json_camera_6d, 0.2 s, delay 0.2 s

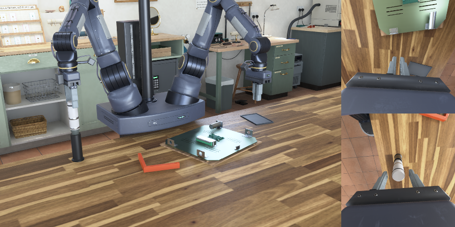R -364 -41 1394, 3 95 31, 53 25 -81, 60. L 372 -69 1628, 2 95 30, -52 -25 81, 9. Base. Camera 614, -2 -95 -31
{"right": {"position": [-0.364, -0.041, 1.394], "rotation": [0.848, -0.188, 0.495, 0.528, 0.250, -0.811], "gripper": 0.060}, "left": {"position": [0.372, -0.069, 1.628], "rotation": [-0.852, 0.174, -0.494, -0.524, -0.250, 0.814], "gripper": 0.009}, "base": [0.000, 0.000, 0.000]}

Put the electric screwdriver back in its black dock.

{"right": {"position": [-0.364, -0.096, 1.377], "rotation": [0.848, -0.189, 0.495, 0.528, 0.251, -0.811], "gripper": 0.060}, "left": {"position": [0.372, -0.069, 1.628], "rotation": [-0.852, 0.174, -0.495, -0.524, -0.250, 0.814], "gripper": 0.010}, "base": [0.000, 0.000, 0.000]}
